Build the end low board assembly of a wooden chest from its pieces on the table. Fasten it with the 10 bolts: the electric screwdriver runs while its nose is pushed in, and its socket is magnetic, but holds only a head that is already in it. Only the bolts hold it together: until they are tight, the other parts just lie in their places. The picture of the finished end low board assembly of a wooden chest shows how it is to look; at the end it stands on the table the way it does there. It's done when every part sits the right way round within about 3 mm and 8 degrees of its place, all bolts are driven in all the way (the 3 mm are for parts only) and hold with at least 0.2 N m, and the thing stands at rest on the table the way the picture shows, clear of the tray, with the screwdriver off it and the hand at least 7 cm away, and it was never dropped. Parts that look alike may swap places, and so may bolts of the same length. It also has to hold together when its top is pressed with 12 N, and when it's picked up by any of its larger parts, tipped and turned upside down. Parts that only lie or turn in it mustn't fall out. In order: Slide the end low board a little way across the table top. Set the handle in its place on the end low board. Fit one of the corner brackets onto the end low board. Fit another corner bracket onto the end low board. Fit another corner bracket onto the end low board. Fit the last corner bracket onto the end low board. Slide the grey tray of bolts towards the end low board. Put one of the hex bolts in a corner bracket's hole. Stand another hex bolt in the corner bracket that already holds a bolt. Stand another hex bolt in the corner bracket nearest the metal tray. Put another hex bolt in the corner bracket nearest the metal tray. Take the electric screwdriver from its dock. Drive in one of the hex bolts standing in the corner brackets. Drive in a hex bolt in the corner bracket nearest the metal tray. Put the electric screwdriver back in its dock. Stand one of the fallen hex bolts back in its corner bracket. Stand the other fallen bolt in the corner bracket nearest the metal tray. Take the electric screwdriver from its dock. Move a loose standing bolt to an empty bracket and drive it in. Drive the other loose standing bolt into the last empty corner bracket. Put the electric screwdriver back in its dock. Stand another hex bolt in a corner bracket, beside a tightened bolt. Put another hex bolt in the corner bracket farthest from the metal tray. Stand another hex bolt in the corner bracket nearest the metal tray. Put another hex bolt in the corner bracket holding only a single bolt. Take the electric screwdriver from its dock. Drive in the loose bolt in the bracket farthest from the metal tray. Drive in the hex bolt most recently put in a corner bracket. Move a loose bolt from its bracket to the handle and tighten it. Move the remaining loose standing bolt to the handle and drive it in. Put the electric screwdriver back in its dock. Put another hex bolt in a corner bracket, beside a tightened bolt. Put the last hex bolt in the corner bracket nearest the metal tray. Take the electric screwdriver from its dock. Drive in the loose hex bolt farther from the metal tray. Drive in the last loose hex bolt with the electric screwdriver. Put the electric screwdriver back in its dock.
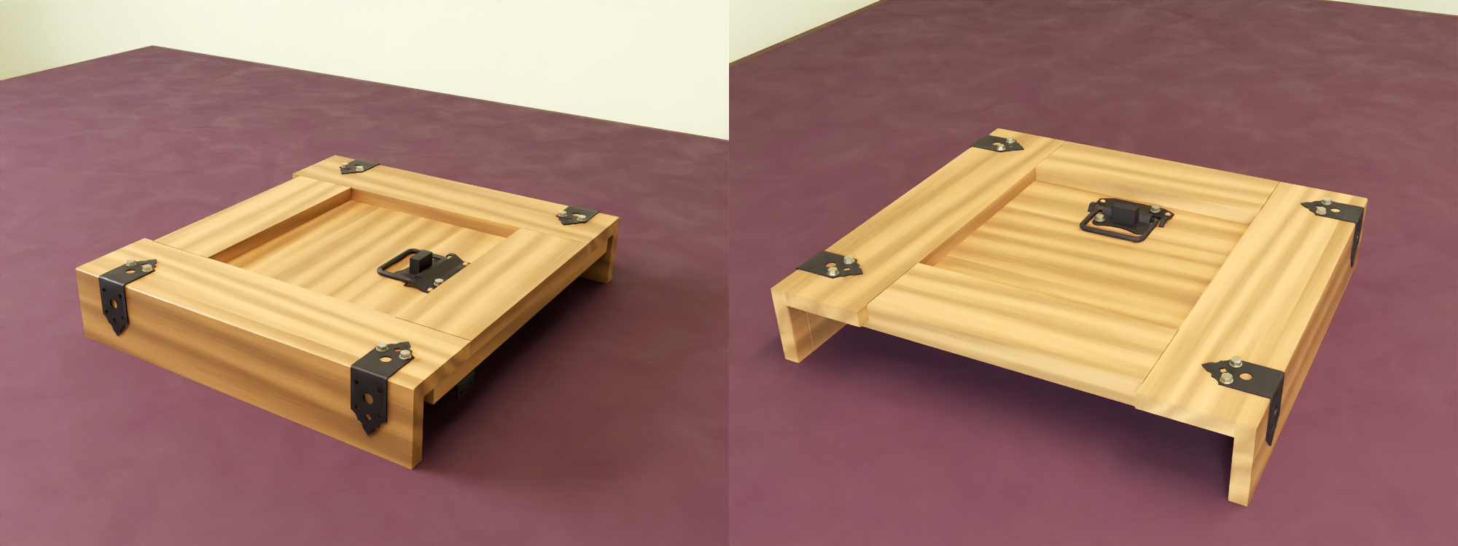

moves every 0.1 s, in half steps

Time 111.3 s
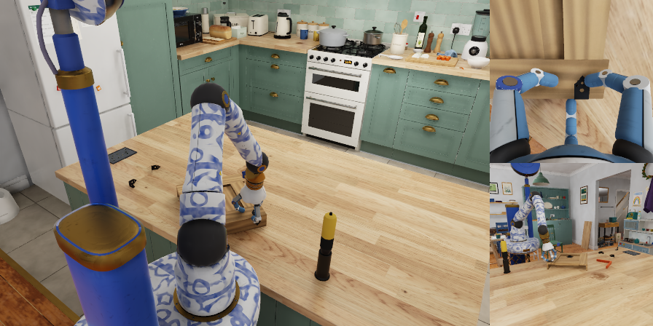C530 R509706515492598521598511486044t500470633i526515633m474514632e479577463

R503492492
R502484493m500501500
R500472494
R502464496
R500472497
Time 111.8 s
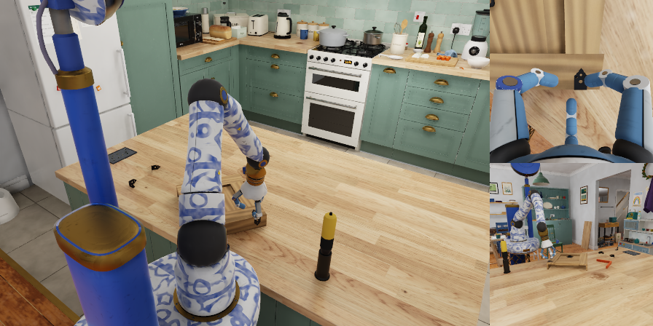C530 R510700513492597521598511486044t500470633i526515633m474515632e478573459

hold
hold
hold
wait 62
R501496499
R501484499
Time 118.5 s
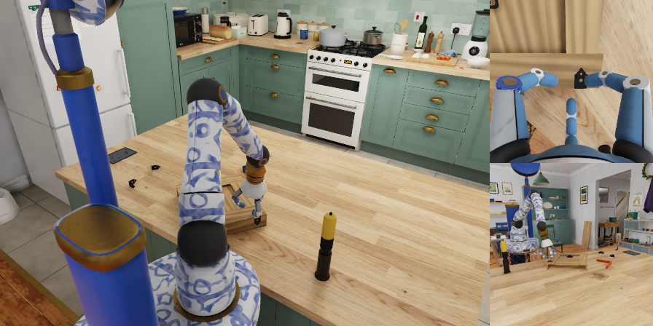C530 R510699513492598521598511486044t500470633i526515633m474515632e478573458

R500474500
R500480500
R500492500
hold
hold
